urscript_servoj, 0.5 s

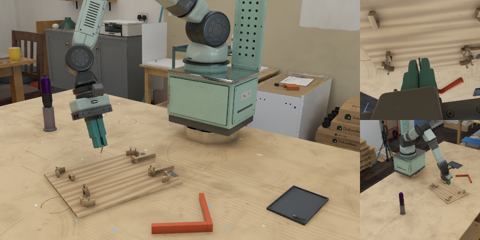R joints 26 50 15 105 21 29 67, 477 -64 110, 7 36 -93, -98 20 0, 6. Camera 1094 613 485, -78 -53 -33, -57 82 2
servoj([0.4478, 0.8734, 0.2697, 1.8386, 0.3651, 0.5003, 1.1751])
rq_move(238)

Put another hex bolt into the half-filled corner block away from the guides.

servoj([0.7592, 1.1370, 0.3671, 1.4470, 0.4022, 0.8477, 0.9359])
rq_move(255)
